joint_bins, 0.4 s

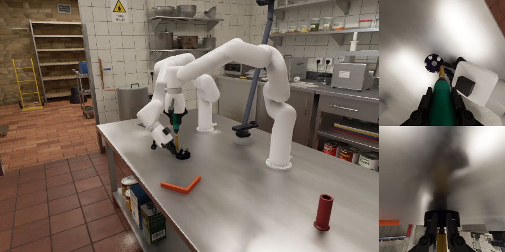R joints 2 32 17 115 38 57 43, 455 -66 35, -42 54 -73, -79 -61 0, 16. L joints 26 15 20 103 -6 63 99, 442 -49 204, -1 0 -100, 76 -64 -1, 33. Camera 1022 1076 584, -48 -82 -31, -86 51 -2

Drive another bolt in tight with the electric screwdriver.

128 128 128 128 128 128 128 0 132 115 132 137 132 132 135 0
